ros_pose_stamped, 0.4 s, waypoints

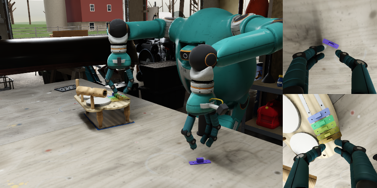R 573 13 136, 1 0 -100, -84 55 -1, 22, tips 0 -20 145, 12 20 146, -12 19 147. L 578 419 61, 0 0 -100, 99 -15 0, 28, tips 0 23 146, 12 -22 146, -12 -22 147. Base. Camera 1101 837 383, -59 -77 -26, -79 61 -3
right_pose: {position: {x: 0.5733, y: 0.0133, z: 0.1363}, orientation: {x: -0.476, y: 0.879, z: -0.003, w: 0.004}}
right_gripper: {position: 0.0217}
right_thumb: {thumb_x: 0.0000, thumb_y: -0.0198, thumb_z: 0.1453}
right_index: {index_x: 0.0115, index_y: 0.0196, index_z: 0.1464}
right_middle: {middle_x: -0.0115, middle_y: 0.0185, middle_z: 0.1466}
left_pose: {position: {x: 0.5782, y: 0.4186, z: 0.0610}, orientation: {x: 0.758, y: 0.652, z: -0.001, w: 0.000}}
left_gripper: {position: 0.0279}
left_thumb: {thumb_x: 0.0000, thumb_y: 0.0230, thumb_z: 0.1456}
left_index: {index_x: 0.0115, index_y: -0.0221, index_z: 0.1465}
left_middle: {middle_x: -0.0115, middle_y: -0.0219, middle_z: 0.1466}
base: {forward: 0.0000, left: 0.0000, turn_left: 0.000}

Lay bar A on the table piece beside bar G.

right_pose: {position: {x: 0.5727, y: 0.0129, z: 0.1390}, orientation: {x: -0.476, y: 0.879, z: -0.003, w: 0.004}}
right_gripper: {position: 0.0216}
right_thumb: {thumb_x: 0.0000, thumb_y: -0.0196, thumb_z: 0.1452}
right_index: {index_x: 0.0115, index_y: 0.0191, index_z: 0.1463}
right_middle: {middle_x: -0.0115, middle_y: 0.0189, middle_z: 0.1467}
left_gripper: {position: 0.0281}
left_thumb: {thumb_x: 0.0000, thumb_y: 0.0231, thumb_z: 0.1456}
left_index: {index_x: 0.0115, index_y: -0.0215, index_z: 0.1464}
left_middle: {middle_x: -0.0115, middle_y: -0.0220, middle_z: 0.1466}
